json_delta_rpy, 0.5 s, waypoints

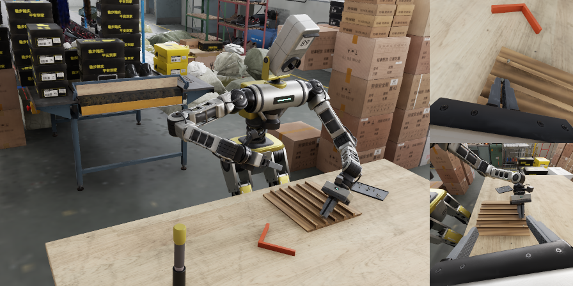R 390 -282 242, 2 89 -46, 98 8 20, 100. L 511 -75 37, 10 -66 -75, -99 -15 0, 6. Base. Camera 1439 -1162 897, -78 48 -39, 50 86 5

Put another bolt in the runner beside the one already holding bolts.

{"right": {"position": {"x": -0.5, "y": 0.0, "z": -0.3}}, "left": {"position": {"x": 0.0, "y": 0.3, "z": 0.3}, "rotation": {"roll": 0.3, "pitch": 0.7, "yaw": 0.5}, "grip": 0.18}, "base": {"forward": -0.3, "left": 0.0, "turn_left": 0.0}}
